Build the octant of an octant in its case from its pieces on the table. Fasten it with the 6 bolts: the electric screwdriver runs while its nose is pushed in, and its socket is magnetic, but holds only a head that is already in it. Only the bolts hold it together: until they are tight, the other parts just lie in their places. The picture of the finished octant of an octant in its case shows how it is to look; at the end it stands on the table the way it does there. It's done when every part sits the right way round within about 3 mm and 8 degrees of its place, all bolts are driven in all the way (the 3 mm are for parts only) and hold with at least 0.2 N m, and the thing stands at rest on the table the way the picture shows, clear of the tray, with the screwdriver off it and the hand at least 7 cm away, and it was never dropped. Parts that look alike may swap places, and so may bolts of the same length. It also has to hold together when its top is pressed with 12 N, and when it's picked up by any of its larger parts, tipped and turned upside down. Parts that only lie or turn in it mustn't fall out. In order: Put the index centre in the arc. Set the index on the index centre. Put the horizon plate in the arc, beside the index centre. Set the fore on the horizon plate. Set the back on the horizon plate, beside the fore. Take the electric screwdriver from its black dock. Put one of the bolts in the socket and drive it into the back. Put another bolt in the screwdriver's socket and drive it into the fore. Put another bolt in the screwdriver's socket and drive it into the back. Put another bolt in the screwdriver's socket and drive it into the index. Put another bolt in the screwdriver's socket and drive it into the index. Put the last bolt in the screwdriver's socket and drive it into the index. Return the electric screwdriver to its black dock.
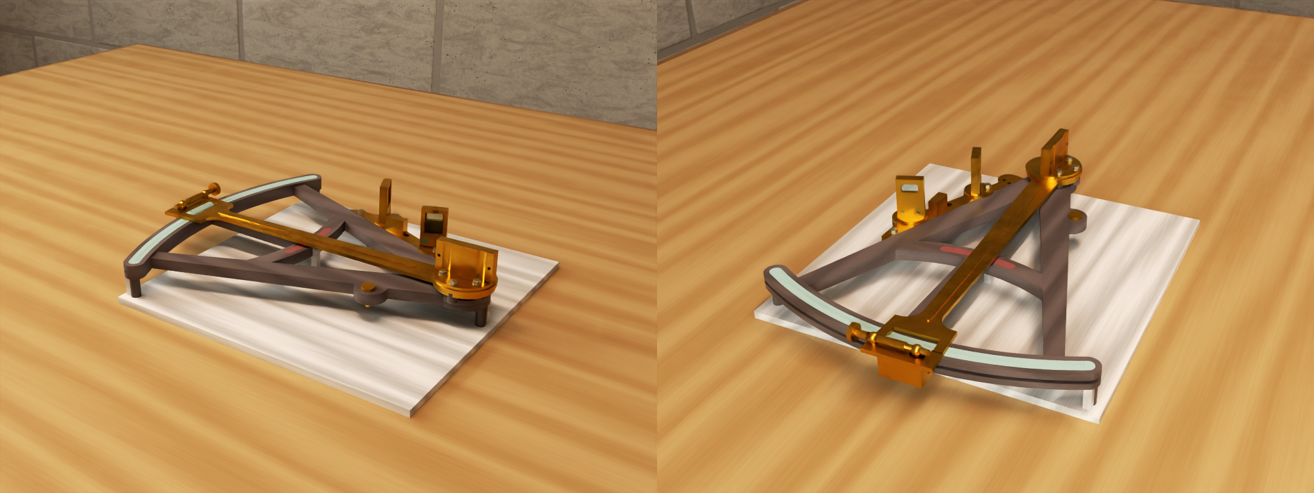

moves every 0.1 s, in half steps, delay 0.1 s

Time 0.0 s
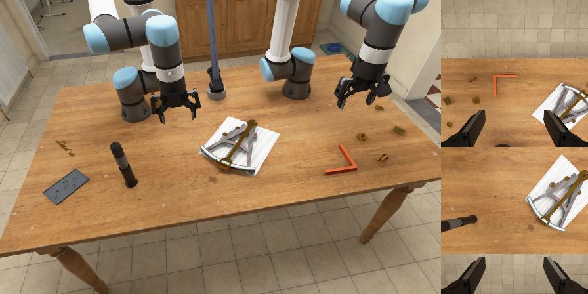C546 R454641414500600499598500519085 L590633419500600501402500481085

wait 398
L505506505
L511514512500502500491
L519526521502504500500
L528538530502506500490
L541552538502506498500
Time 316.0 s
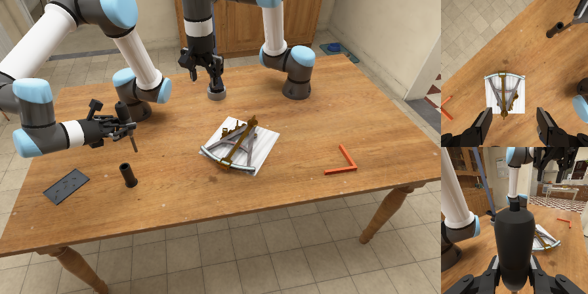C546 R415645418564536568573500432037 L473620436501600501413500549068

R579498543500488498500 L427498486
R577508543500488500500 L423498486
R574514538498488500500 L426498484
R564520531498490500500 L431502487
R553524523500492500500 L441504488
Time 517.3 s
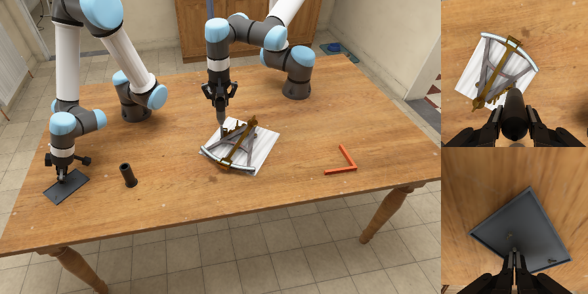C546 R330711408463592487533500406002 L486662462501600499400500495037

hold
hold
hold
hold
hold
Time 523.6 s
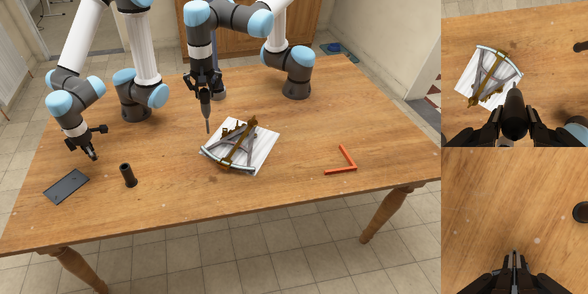C546 R363697427501599511564508423002 L470645452501600499400501491037

R597484527529480468500 L433474457500494502500
R600484522529482468500 L431472456500494502500
R601486516528484470500 L430472454500494502500
R602488510530486470500 L430472454500496502500
R602488504530486470500 L431478458500496500500
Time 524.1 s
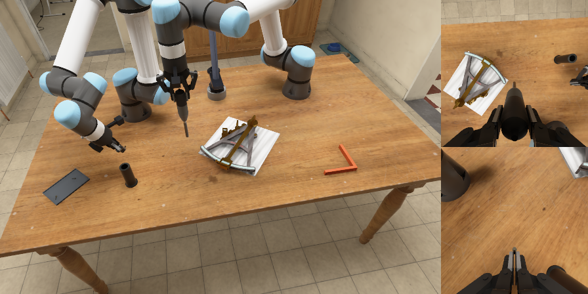C546 R390693433522590538578507438002 L451638440500600500401500485037

R605490498530488470500 L436484463500494500500
R606492492530490472500 L446492466
R601494485530492474500 L459498474500498502500
R596496479530492476500 L472504484
R585498481525494479500 L483506492500498500500
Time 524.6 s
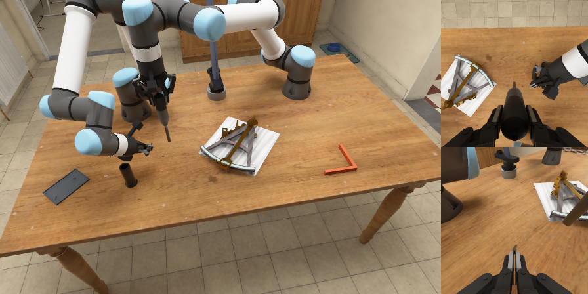C546 R418691432536569563586502449002 L436635431500600500402500482037

R569498485521496483500 L493508495
R548500488516500488500
R529502492511500493500 L500500498500500502500
R515502496 L500496500
R505502497502500498500
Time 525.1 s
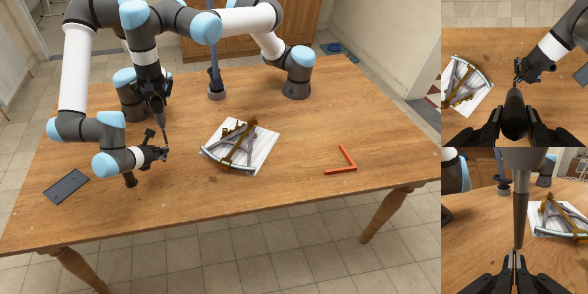C546 R433690429540555574588500452002 L435637430500600500402500481037

hold
R500500500
hold
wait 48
L500502502
L499510506
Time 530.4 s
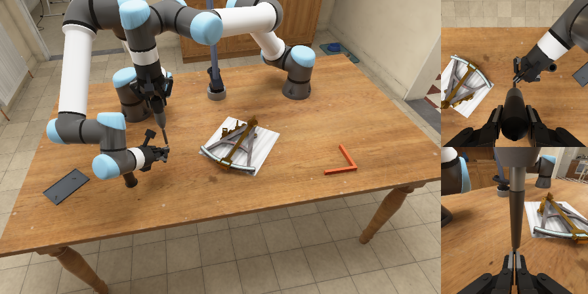C546 R433691428540554574588500452002 L435637430500600500402500481037

L499514506
L499512504
R500498500 L500506502
L500502500
hold
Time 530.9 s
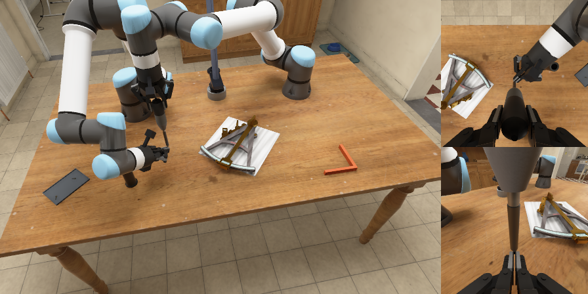C546 R433690428540554574588500452002 L434641431500600500402500481037

hold
L500496500
hold
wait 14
L500500500
L500502500500498500500
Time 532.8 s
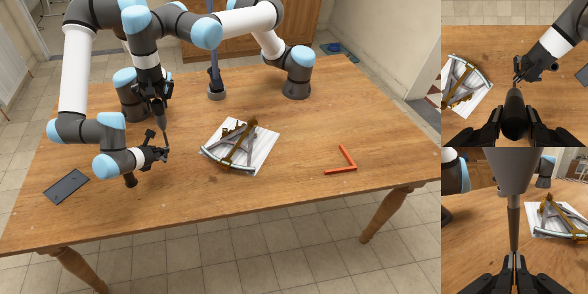C546 R433690428540554574588500452002 L435641431500600500402500481037

L500500500500486500500
L500500500500472500500
L500500500500466500500
L500498500500464500500
L500498500500464500500
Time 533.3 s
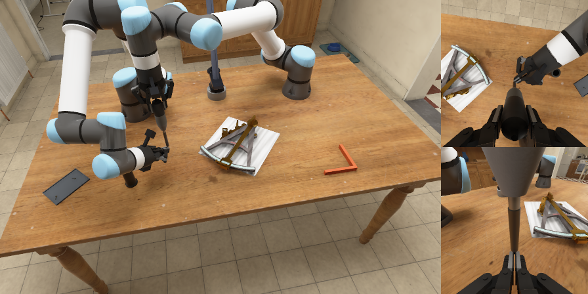C546 R433690428540554574588500452002 L435641431500600500407500464037

L500498500500464500500
L500498500500464500500
L500498500500464500500
L500498502500464500500
L500498502500464500500
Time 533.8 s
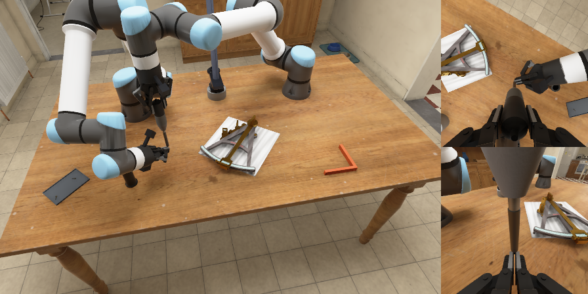C546 R433690428540554574588500452002 L435641431501600500425500434037

L500498502500464500500
L500498500500464500500
L500498500500464500500
L500498500500464500500
L500498500500466500500
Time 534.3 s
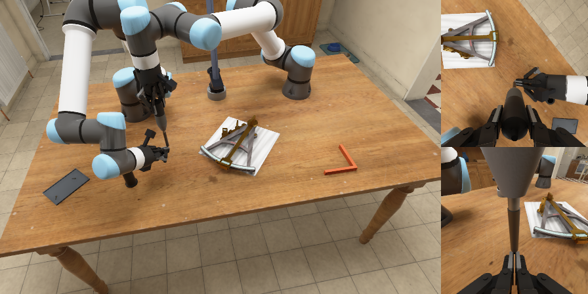C546 R433690428540554574588500452002 L435641431501600500452500412037

L500498500500466500500
L500498500500464500500
L500498500500466500500
L500500500500478500500
hold
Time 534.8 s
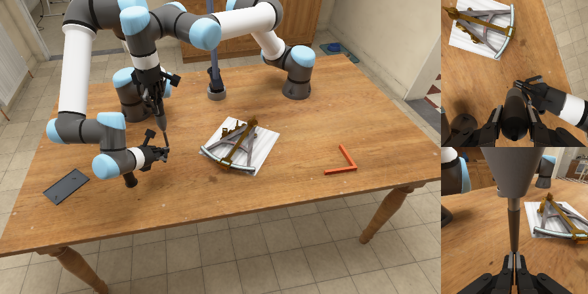C546 R433690428540554574588500452002 L434641431501600500484500401037

hold
hold
hold
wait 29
R500502500500500500514
R500502500500500500508
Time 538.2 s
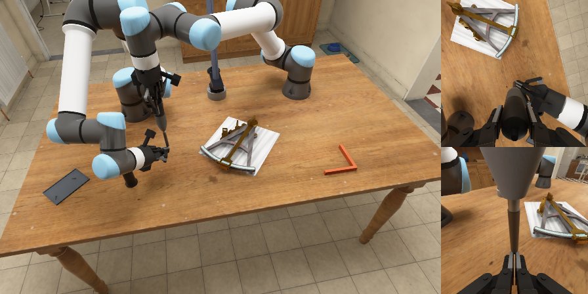C546 R433690428540554574588500452002 L434641431501600500488500401037

hold
hold
hold
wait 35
R498498498
R497494495
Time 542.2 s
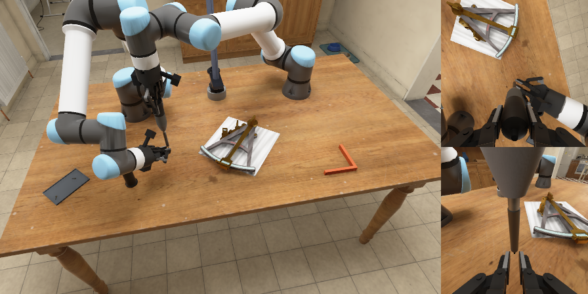C546 R433691428540554574588500452014 L434641431501600500488500401037

R491492493498502500500
R479490491497504504500
R464488495495506507500 L502498502
R449488501492508511500 L504494503
R436492509488512515500 L511488506
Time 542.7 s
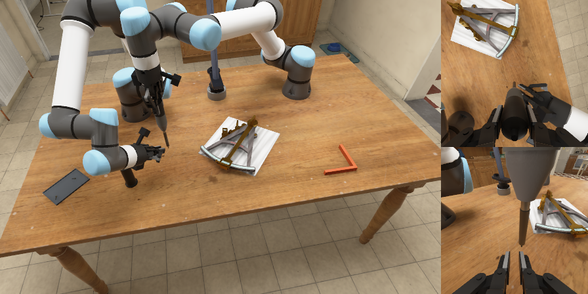C546 R427688427541558571586502449014 L435642432501600500488500401037

R425500520485518520500 L522486513
R418506525485520522500 L537488521
R410510524483522524500 L556492532
R409510518482524526503 L570494538
R410510512484524526503 L575498543
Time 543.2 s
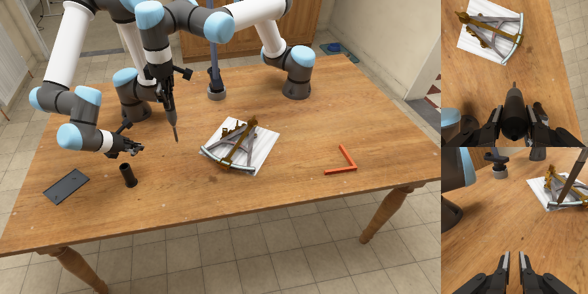C546 R404689432541574554573508433014 L445639437501600500488500401037

R406512505484524526503 L581502545
R407514499484526528496 L580502547
R408514494484528528500 L580500549
R407516487484528528500 L584498548
R408518479486528528500 L587500546
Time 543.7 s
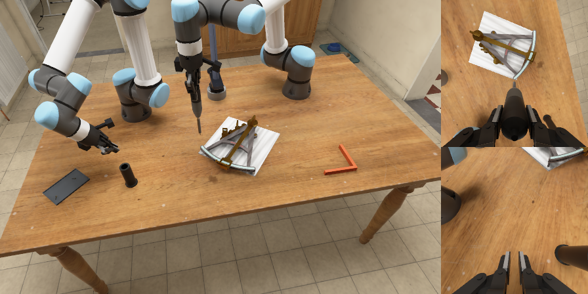C546 R379692432533589532550512415013 L467641450500600500487500401037

R407520473486530528500 L587502546
R411520470486532528500 L585502544
R414522464486532528500 L585502546
R417524458484532528500 L584504548
R421524459486534526500 L581506545
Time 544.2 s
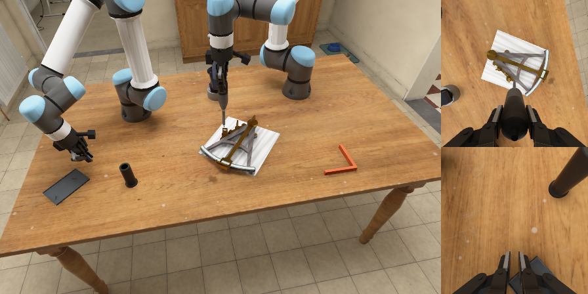C546 R354698424517598513520510402013 L491642463500600500487500401037

R427524460487532524500 L582506548
R436530463487528522500 L584504548
R453532471489520519500 L581504545
R468532480492514513500 L575508542
R482526485495510507500 L568512537
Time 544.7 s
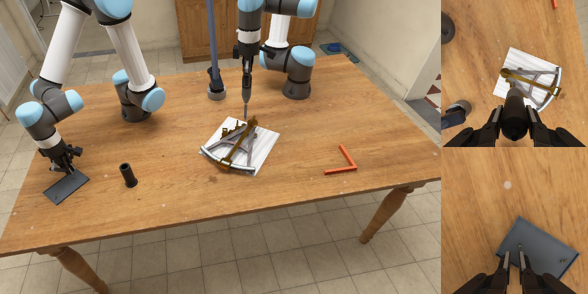C546 R337705415500600501494501400013 L514645476500600500487500401037

R493518491497504504500 L553518529
R499510496 L536522521
L521524511
L510520503
L502512500
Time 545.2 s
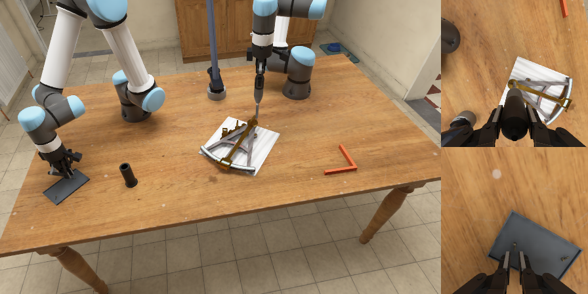C546 R335709414498600499491499400013 L525651482501600500488500401037

R500502500 L500506500
hold
hold
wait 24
L498500500
L498508498
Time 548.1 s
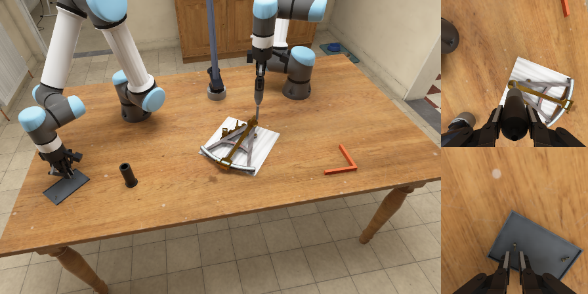C546 R335709414498600499491499400013 L525652482501600500488500401037

L498510498
L500504500
hold
hold
hold
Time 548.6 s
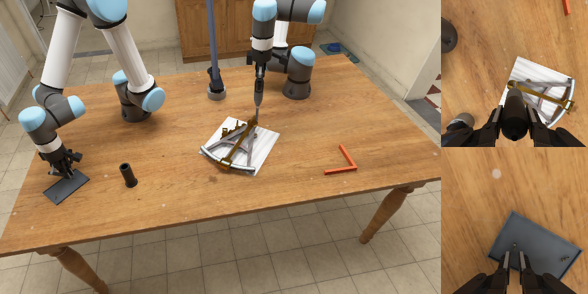C546 R335709414498600499491499400013 L525654482501600500488500401037

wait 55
L500500500
L500504500
L500506500
L500506500
L500506500
L500508500
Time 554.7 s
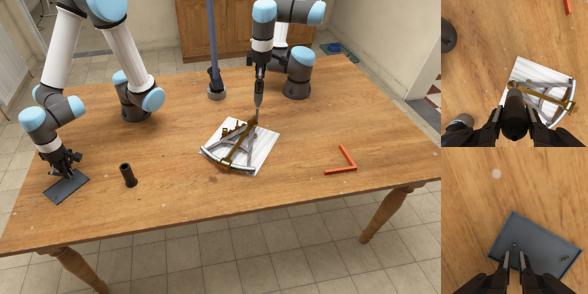C546 R335709414498600499491499400013 L525655482501600500488500401037

hold
hold
hold
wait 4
L500500500
R502502500 L500502500
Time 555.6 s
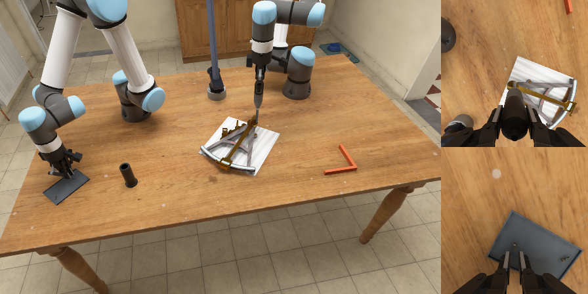C546 R335709414498600499491499400013 L525657482501600500488500401037

R502506498500500502500 L500504500
R502510498
R502510500502500500500 L500504500
R500508500 L500506500
R498506498
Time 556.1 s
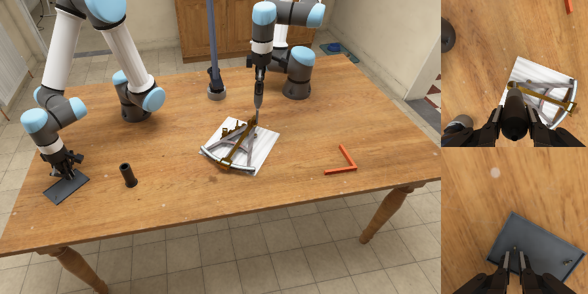C546 R336711414497600500491499400013 L525657482501600500488500401037

R500506500 L500506500
R500506500
R500508500
R500508500
R500500500 L500506500
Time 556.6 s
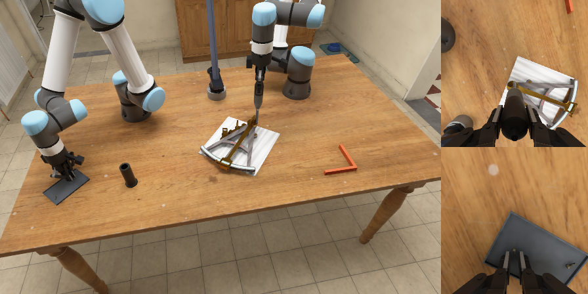C546 R336712413497600500491499400013 L525658482501600500488500401037

hold
hold
hold
hold
hold
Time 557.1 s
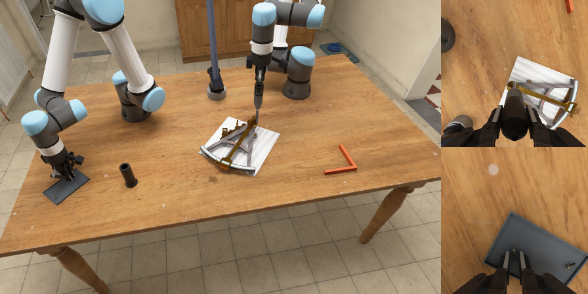C546 R336712413497600500491500400013 L525658482501600500488500401037

R500500500500500500487
L500506500
hold
L500506500
hold
